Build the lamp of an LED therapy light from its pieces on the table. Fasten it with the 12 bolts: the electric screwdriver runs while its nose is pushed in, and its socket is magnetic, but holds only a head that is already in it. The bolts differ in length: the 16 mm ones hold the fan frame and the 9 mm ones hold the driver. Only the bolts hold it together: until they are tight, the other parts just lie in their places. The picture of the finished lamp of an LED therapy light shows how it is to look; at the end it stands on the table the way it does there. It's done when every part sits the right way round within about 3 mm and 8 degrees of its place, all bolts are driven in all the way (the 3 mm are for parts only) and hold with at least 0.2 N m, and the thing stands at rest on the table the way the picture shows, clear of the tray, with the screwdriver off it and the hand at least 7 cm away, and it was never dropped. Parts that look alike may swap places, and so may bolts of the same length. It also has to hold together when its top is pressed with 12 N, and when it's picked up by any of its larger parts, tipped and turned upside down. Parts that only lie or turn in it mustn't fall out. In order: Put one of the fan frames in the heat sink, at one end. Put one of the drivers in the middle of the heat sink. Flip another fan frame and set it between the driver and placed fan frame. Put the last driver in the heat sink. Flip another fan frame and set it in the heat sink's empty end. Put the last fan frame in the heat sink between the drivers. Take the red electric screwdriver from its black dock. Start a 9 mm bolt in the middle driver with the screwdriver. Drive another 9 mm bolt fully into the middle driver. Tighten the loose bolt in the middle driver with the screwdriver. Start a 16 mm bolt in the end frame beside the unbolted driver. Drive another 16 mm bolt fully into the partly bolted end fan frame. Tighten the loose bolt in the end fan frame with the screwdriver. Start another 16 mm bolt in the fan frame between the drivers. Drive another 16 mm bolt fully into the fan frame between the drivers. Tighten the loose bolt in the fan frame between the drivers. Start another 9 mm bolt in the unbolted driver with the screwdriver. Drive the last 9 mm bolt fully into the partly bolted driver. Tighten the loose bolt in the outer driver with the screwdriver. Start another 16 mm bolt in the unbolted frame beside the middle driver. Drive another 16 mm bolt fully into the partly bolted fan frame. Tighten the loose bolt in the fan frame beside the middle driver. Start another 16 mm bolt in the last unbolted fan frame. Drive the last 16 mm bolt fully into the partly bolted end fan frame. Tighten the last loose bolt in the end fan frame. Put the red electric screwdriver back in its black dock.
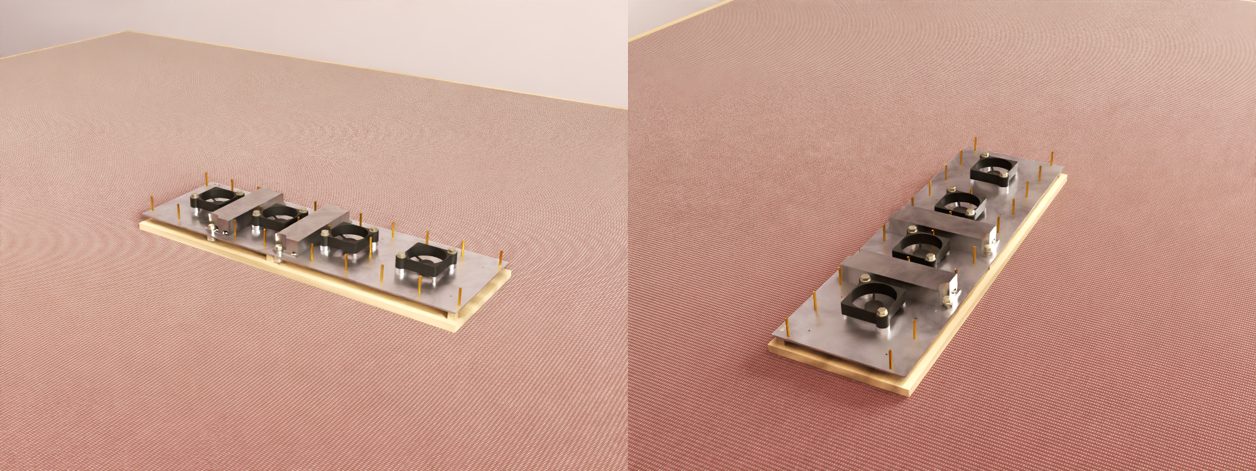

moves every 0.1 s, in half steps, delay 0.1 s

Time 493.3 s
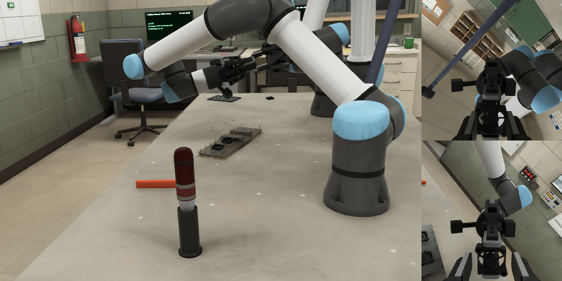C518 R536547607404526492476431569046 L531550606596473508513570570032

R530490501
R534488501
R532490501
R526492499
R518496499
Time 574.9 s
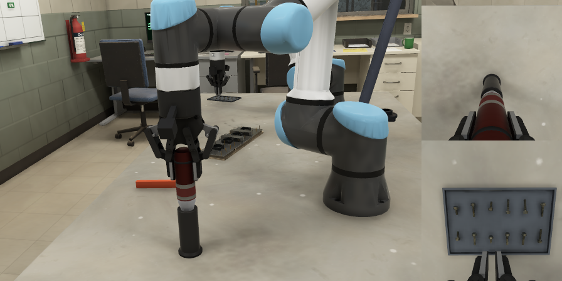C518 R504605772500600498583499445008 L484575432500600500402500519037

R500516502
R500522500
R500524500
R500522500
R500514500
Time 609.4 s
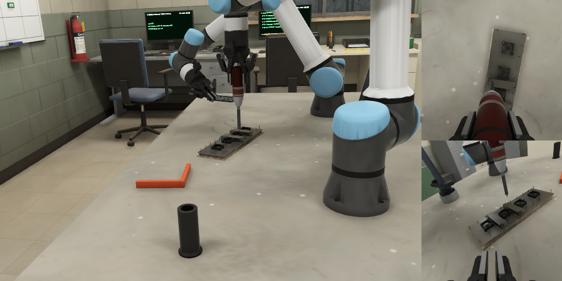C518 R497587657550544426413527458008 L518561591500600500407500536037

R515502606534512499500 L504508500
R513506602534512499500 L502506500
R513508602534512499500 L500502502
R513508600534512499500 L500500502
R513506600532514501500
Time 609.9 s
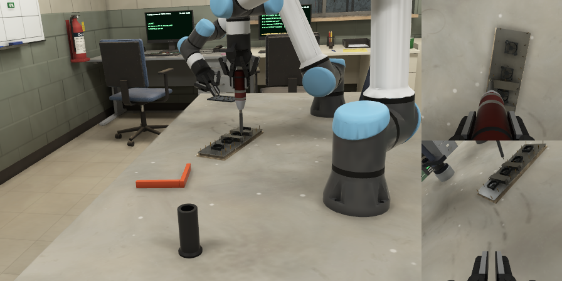C518 R500588686543564436410538479008 L520564591500600500407500536037

R513508602532516501500
R511508606532516501500
R511510608532516501500
R513512606530518503500
R513514606530520505500
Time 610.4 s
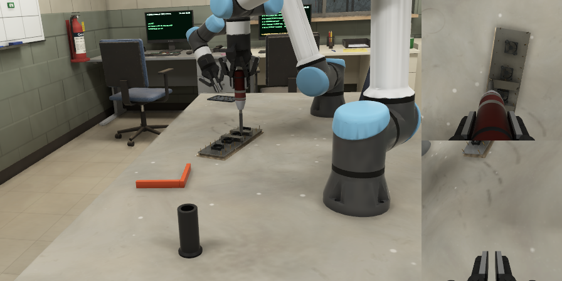C518 R503590714533581451409540504008 L520564591500600500407500536037

R511516600530518505500
R509518596530520505500
R509516596530520507500
R511516602528520507500
R513520606528520509500
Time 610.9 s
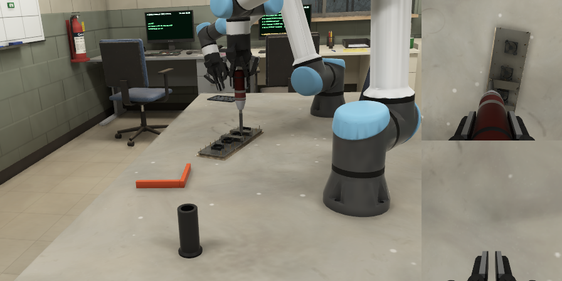C518 R506595744520594471411530534008 L520564591500600500407500536037

R513522608528522509500
R513522606526522509500
R513524602524522511500
R511524592522520511500
R508522580520518509500
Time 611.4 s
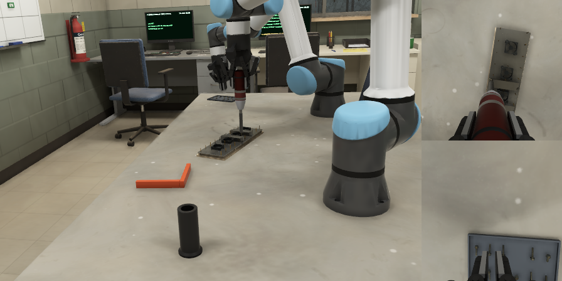C518 R509600770509599488418514555008 L520564591500600500407500536037

R506520564516514510500
R505516546512508508500
R505510530508506504500
R502504514506502502500
R502504506
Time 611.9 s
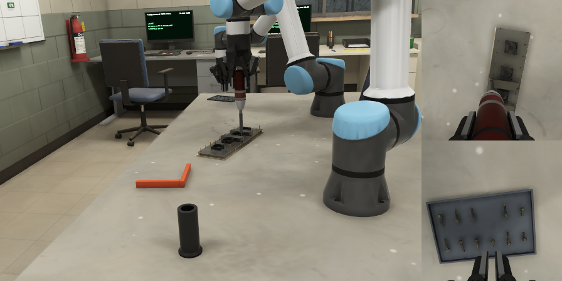C518 R511604785501600500424501565008 L520564591500600499407500536037

hold
hold
hold
hold
hold
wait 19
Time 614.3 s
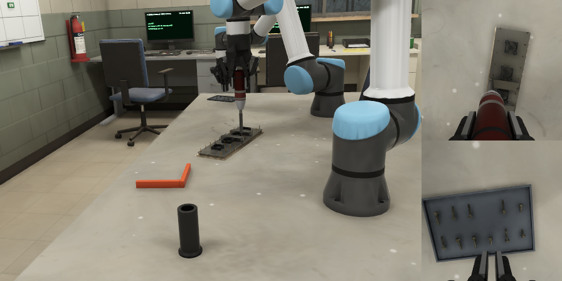C518 R512605786501600501424500565008 L520564591500600499407500536037

hold
hold
hold
hold
hold
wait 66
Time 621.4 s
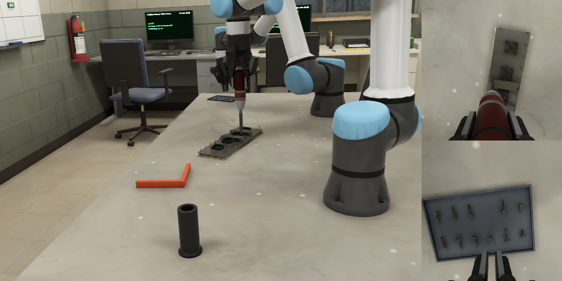C518 R512605786501600501424500565008 L520564591500600499407500536037

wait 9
R500502500
R502506498 L502498500
R502514498
R500522500500498500500 L502498500
R500526500 L500502500
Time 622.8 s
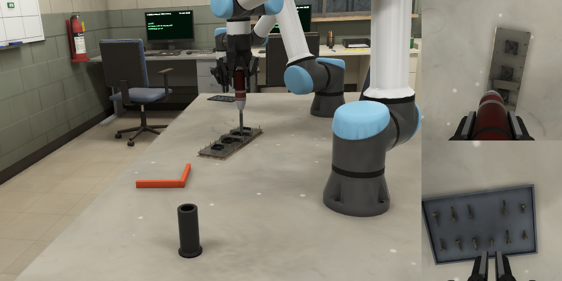C518 R512608786501600501424500565008 L520564591500600499407500536037

R500522500500498502500 L500508500
R500516500500498502500 L500512500
R500512500500498500500 L500514500
R500508500 L500512500
L500510500
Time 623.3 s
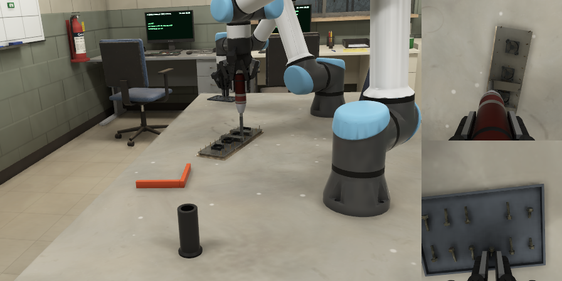C518 R512612786501600501423500563008 L520567591500600499407500536037

R500502500 L500506500
R500502500
hold
hold
hold
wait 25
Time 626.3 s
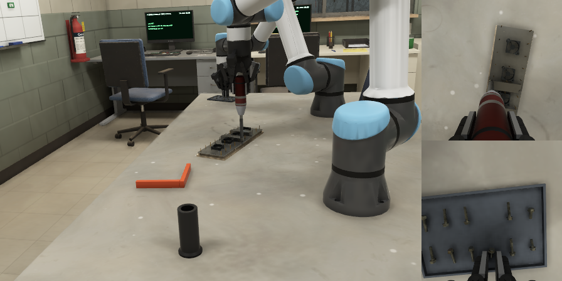C518 R512612786501600501423500563008 L520569591500600499407500536037

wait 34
R500502500500500500497
hold
L500500500
hold
hold
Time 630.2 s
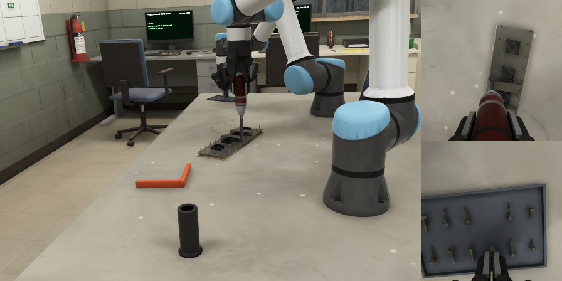C518 R512612786501600501423500563002 L520569591500600499407500536037

hold
L500498500
L500500500
L500502500
L500502500
L500502500
hold
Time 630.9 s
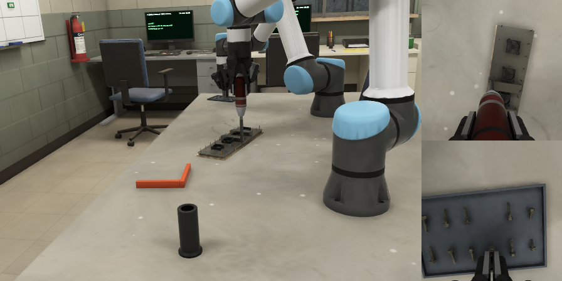C518 R512612786501600501423500563002 L520570591500600499407500536037

L500500500
hold
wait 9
L500500500
L502504500
L502508500
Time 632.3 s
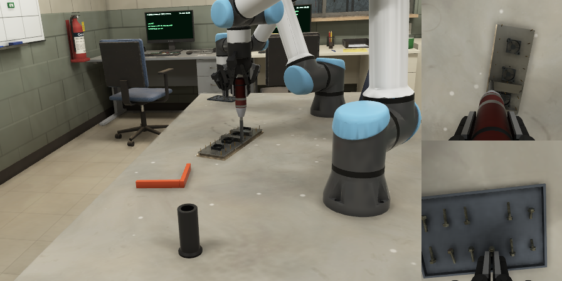C518 R512612786501600501423500563002 L520570591500600500407500536037

L500506500
hold
L500504500
hold
hold
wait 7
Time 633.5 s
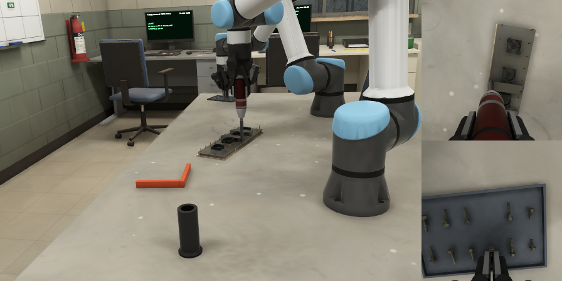C518 R512612786501600501423500563002 L520571591500600499407500536037

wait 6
R500498500 L500506498
R500494500 L500508498
R500480500
R500464498 L500508500
R502458496500498500500
R502460490498496498500 L502508498
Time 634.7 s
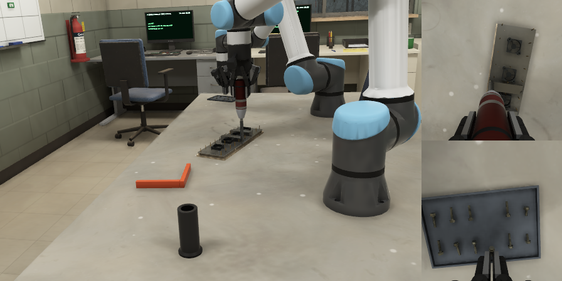C518 R512607786500600501423500563002 L520572591500600499407501536037

R503468472496492496500 L502506496
R507476450492488494500
R510482428488482490500 L502504500
R509480414484478488500
R509482404482476489500 L500504500
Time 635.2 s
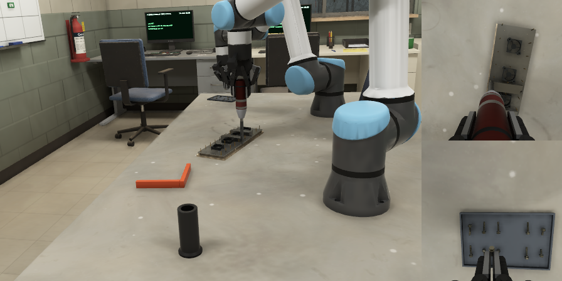C518 R514599770507599493415510551002 L520571591500600500407500536037

R509486398480474491500
R507488396480474491500
R507490398478474491500
R509490400478476491500
R511490396478476493500
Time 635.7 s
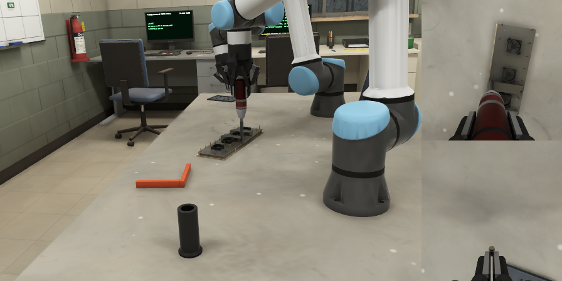C518 R517596742519596479407524527002 L520571591500600500407500536037

R509490394476476495500
R507492390476476495500
R511496388476476495500
R515498388474476495500
R513500392474476497500
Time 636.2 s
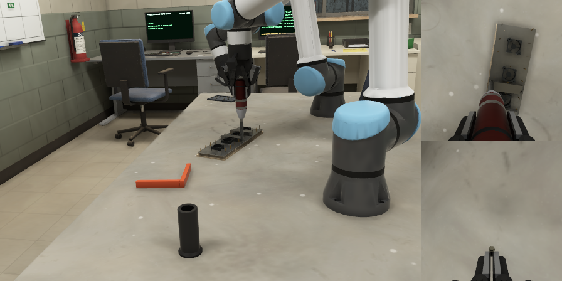C518 R520594713530589465405532499002 L520571591500600500407500536037

R507500394472478497500
R505500396472478497500
R507500398472478499500
R511500396472480501500
R513500392472482501500
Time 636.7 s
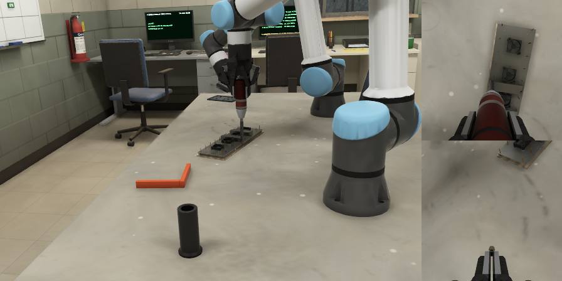C518 R523594684540578452409529471002 L520571591500600500407500536037

R513506394472482501500
R511512398470482501500
R507514398470482501500
R505510394470484503500
R505514394468486503500
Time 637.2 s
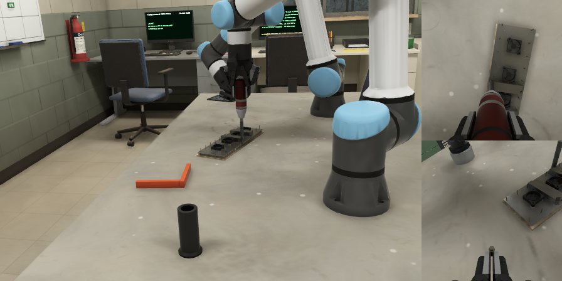C518 R526596659548566443415520451002 L520571591500600500407500536037

R505520396468486503500
R503522404470488505500
R503518414474490505500
R506518436480492503500
R505520458486496502500
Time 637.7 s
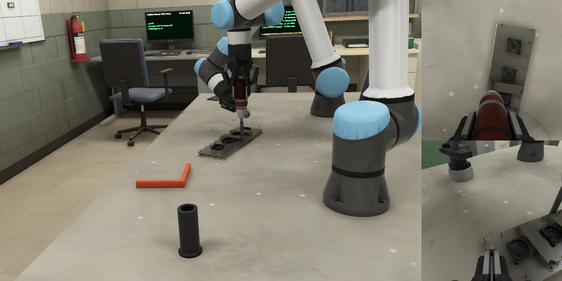C518 R528601632555551434422503437002 L520571591500600500407500536037

R501524480
R502530494
R502528500
R502522500
R500514500
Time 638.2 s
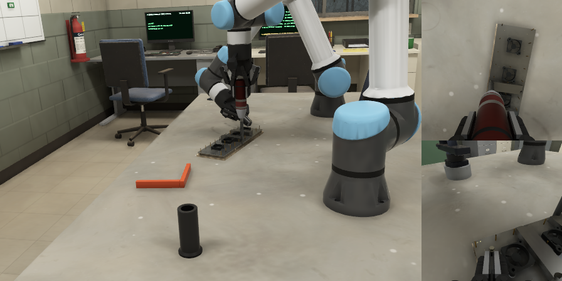C518 R528607629555549433422500437002 L520571591500600500407500536037

R500508500
R500504500
R502504498
hold
hold
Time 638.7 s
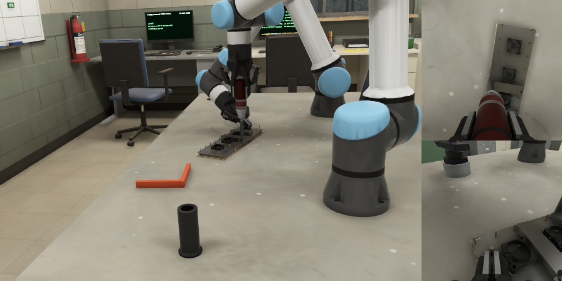C518 R528609629555550433422500437002 L520571591500600500407500536037

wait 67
L500500498
L500488498
L500472500
L498454502
L494450504
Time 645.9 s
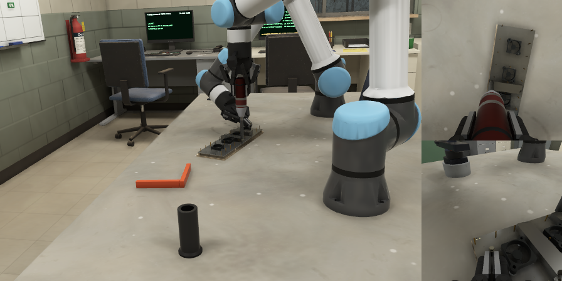C518 R528609629555550433422500437002 L520568591500600500407500536037

L488452508
L477454519
L465452531
L451450541
L445448548
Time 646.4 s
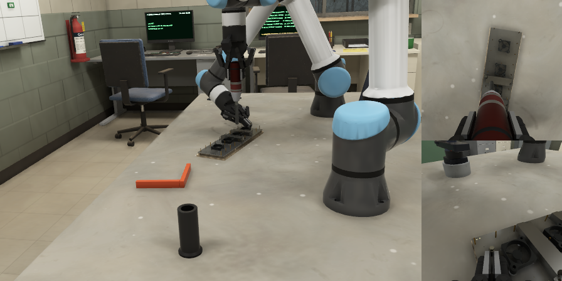C518 R528609629555550433422500437002 L515556595500600499407500536037

R502498500 L445448548
R502490500 L449450546502500500500
R500476500 L455454539
R496468498 L465464529
R490468496498500498500 L477474521
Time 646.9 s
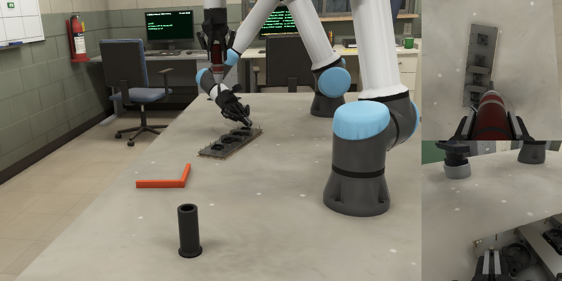C518 R528605629555550433422500437002 L500542608500600500407500536037

R478474491494502496500 L484484512
R463478481488502492500 L492490506
R447476470484504488500 L496494502
R429474464480506485500
R419472460477506483500 L500498500
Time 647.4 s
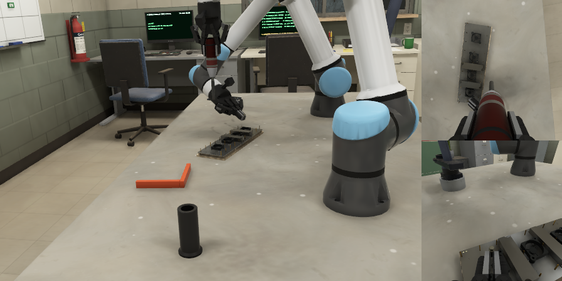C518 R519598624556540427421500439002 L497539610500600500407500536037

R419472460477506483500
R427472464480506485500
R439478470482506487500
R451484475484504488500
R465490481488504490500
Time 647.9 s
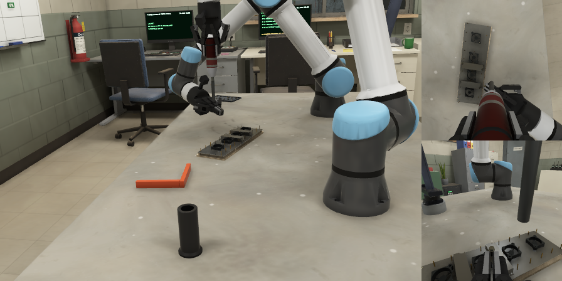C518 R500591614556520420418500442002 L497539610500600500407500536037

R476494489492504494500
R488498496494502496500
R494498498
hold
hold
